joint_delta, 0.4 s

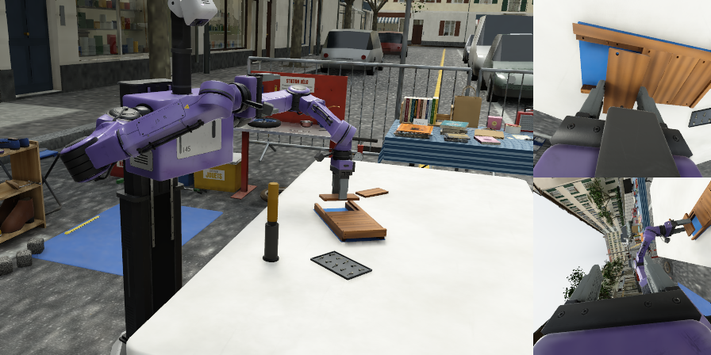R joints 78 59 127 102 141 63 17, 484 -99 1235, 0 100 -1, 0 -1 -100, 74. L joints 130 80 38 115 -62 -87 106, 439 370 850, 4 -5 -100, 76 -65 7, 58. Torso joints 692. Base. Camera 1267 -1147 1392, -58 77 -28, 79 61 3

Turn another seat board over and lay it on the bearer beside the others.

R500500500500500500499500 L469490485492455553488490 B500500500
